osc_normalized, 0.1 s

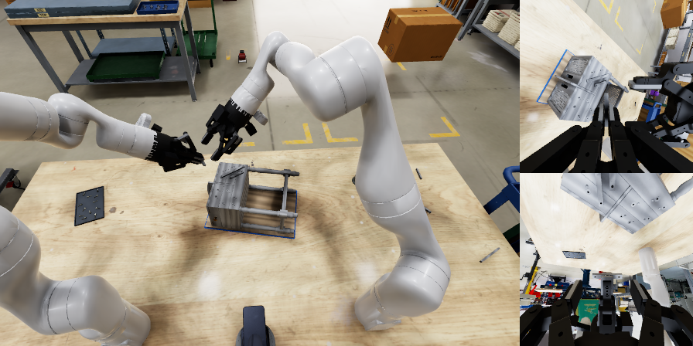R 455 96 292, -30 64 -71, -91 -42 0, 68. L 431 144 274, 30 -64 -71, 30 -64 71, 4. Camera -84 -5 821, 63 -4 -77, -7 -100 0

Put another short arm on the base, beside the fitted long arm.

[-0.012, 0.013, -0.012, 0.000, 0.000, 0.000, -0.46, 0.000, 0.000, 0.000, 0.000, 0.000, 0.000, 1.00]
